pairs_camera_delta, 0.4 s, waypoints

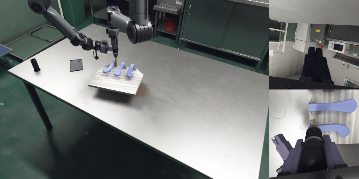R -128 -287 1260, -2 74 68, -14 67 -73, 36. L -129 -292 1405, 92 7 39, -25 -66 71, 2. Base. Camera 900, 1 -74 -68

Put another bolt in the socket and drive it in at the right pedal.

R: position x=-1 y=+3 z=+3 rotation rx=+0.0 ry=+0.0 rz=-0.1 grip=-36 | L: position x=+0 y=+0 z=+0 rotation rx=+0.0 ry=-0.2 rz=+0.2 grip=-1 | base forward=+0 left=+0 turn_left=+0.0
